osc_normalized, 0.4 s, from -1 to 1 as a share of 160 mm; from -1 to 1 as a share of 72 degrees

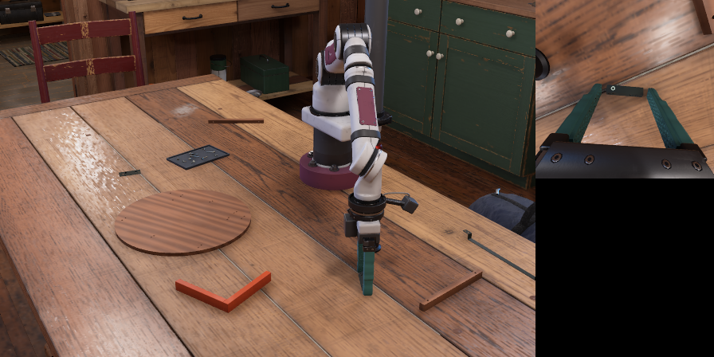R 235 443 772, -1 0 -100, 49 87 0, 70. Camera 964 1347 1509, -45 -79 -41, -86 50 -2

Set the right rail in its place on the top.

[-0.014, 0.006, 0.052, -0.089, -0.157, 0.001, -0.75]
